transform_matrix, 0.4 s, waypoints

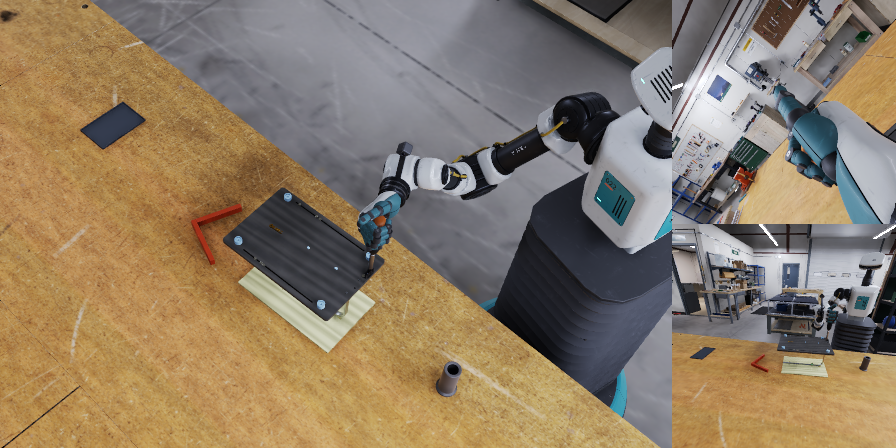R 560 -148 359, 25 97 6, 97 -25 4, 0, tips 64 96 80, 22 31 65, 5 29 64, -11 30 67, -28 38 71. Base. Camera 1193 520 1703, -35 -47 -81, -84 54 5
matrix: -0.053 0.967 0.250 0.560 -0.045 -0.253 0.966 -0.148 0.998 0.040 0.057 0.359; gripper: 0.000; thumb: 0.064 0.096 0.080; index: 0.022 0.031 0.065; middle: 0.005 0.029 0.064; ring: -0.011 0.030 0.067; little: -0.028 0.038 0.071
base: 0.000 0.000 0.000

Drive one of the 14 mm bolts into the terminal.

matrix: -0.049 0.966 0.253 0.560 -0.054 -0.255 0.965 -0.149 0.997 0.033 0.064 0.356; index: 0.022 0.035 0.062; middle: 0.005 0.033 0.058; ring: -0.011 0.032 0.061; little: -0.028 0.039 0.070
